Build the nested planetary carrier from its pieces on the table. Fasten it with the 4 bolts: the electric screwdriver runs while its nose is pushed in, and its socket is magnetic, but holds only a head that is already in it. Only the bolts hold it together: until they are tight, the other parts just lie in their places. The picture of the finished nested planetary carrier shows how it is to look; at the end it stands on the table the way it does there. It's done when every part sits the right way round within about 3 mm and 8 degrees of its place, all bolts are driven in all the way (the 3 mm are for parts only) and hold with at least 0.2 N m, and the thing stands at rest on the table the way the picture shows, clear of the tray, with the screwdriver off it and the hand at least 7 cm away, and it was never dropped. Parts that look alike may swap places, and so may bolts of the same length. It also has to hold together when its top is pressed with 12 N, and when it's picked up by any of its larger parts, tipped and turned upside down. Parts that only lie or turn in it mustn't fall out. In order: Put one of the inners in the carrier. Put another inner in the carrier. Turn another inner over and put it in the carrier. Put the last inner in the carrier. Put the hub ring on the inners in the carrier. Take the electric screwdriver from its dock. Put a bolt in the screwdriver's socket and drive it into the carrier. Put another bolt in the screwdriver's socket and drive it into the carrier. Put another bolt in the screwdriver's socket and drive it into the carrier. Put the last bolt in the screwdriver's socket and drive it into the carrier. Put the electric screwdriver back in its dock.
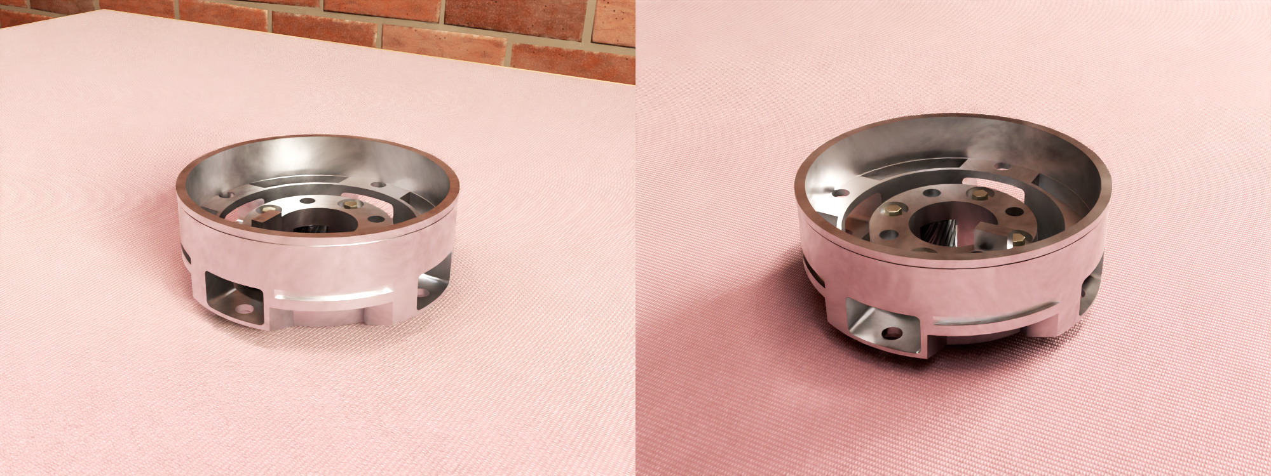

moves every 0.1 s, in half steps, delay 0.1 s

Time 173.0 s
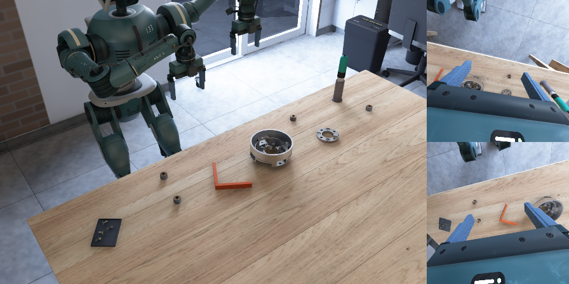C538 R476716593499600499581502558110e411686564 L530711669499600500583501556110e514667744

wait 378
L502500498
L507502494497502497500
L514504489492504494500
L521504485490504490500e497502505
L528504479487506489500
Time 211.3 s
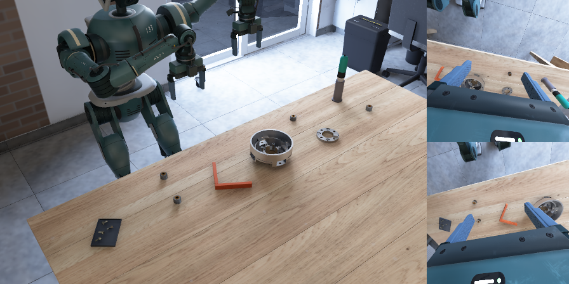C538 R476716593499600499581502558110e411686564 L533712666503600495584500554110e514668744

L535504474484510485500e499504504
L540504466481512482500
L547502463478514476500e497506507
L552498459475516473500
L558492456476520468500
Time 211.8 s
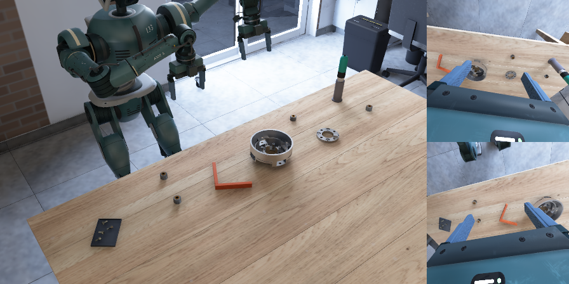C538 R476716593499600499581502558110e411686564 L542712659517596480589494546110e515669745

L559488452475524463500e499512506
L562482449474526459500
L560472449473528455500
L557464446474532450500
L551456445477536444500
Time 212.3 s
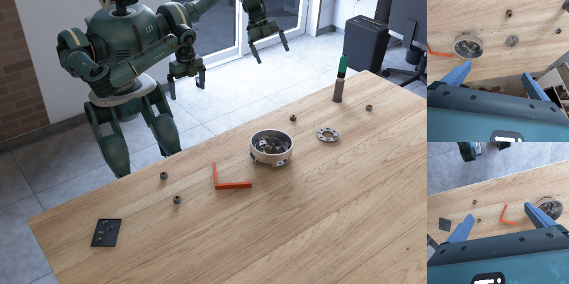C538 R476716593499600499581502558110e411685564 L558706646543575450590466526110e515673746

L541450444478540439500e499516506
L528444444479542435500
L516438445480544431500e501522506
L501432449483546424500
L485424450485548415500e505526503
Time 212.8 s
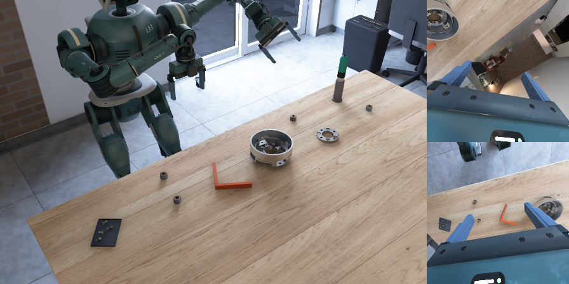C538 R476716593499600499581502558110e411686564 L564692632551534421561421505110e515678748

L469422454487550407500
L451424458489550398500
L434434464492550391500
L417448470493550389500
L402470477495550386500
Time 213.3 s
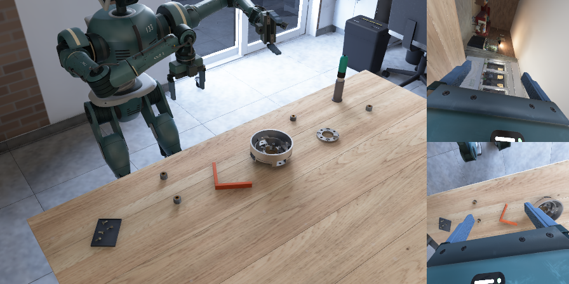C538 R476716593499600499581502558110e411685564 L550676623518492402473404503110e518686747

L395496487494550384500
L392522496495552388500
L397548505498554390500e516520482
L405572513500556393500
L421590524501556397500
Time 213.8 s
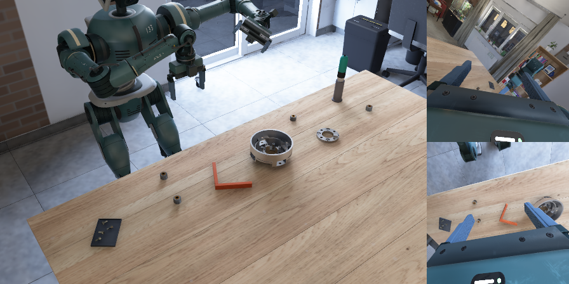C538 R476716593499600499581502558110e411686564 L525685622462500408411471537110e522691742

L442598532502556401500
L465602537505554406500
L490600539508552410500
L511592539510550416500
L530582540511548422500e517500474
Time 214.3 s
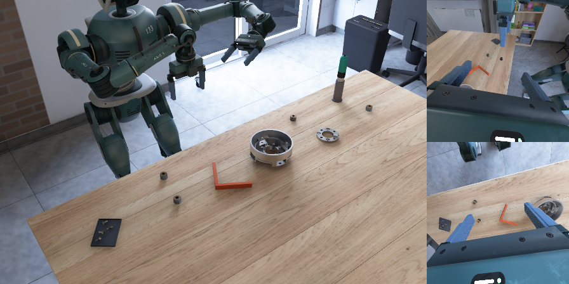C538 R476716593499600499581502558110e411686564 L520709631442548435444535575110e526693736

L544570541514546427500
L554560541517544432500e515492474
Re500504500 L561550542519540438500
L565536541520536444500e510488479
Re500506502 L565526541521532450500
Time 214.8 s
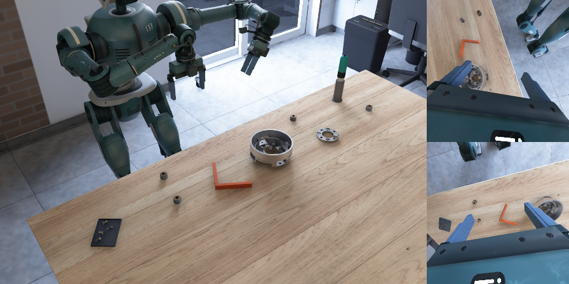C538 R476716593498600499581502558110e410685563 L534723641462585465501539592110e529693730

L564512539523528456500e507478484
Re500506502 L558512538524524462500
L555498535521520466500e504478489
Re500508502 L546500533520516473500
L541492526517514478500e502480491
